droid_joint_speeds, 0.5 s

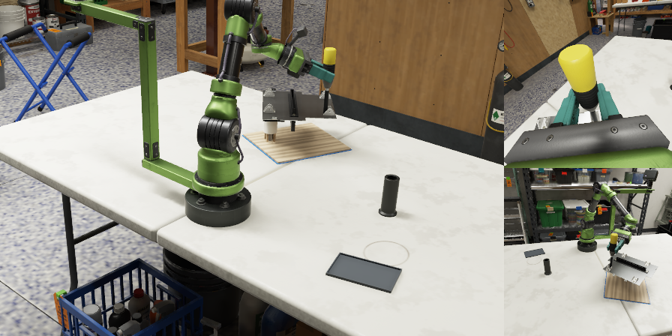R joints -19 21 8 105 -103 80 -82, 493 20 1011, 59 -70 -40, -76 -65 0, 35. Camera -1131 -1054 1618, 69 58 -43, 65 -76 3

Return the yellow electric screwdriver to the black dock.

[0.00, -0.17, -0.02, -0.16, 0.13, 0.10, -0.37, 0.74]
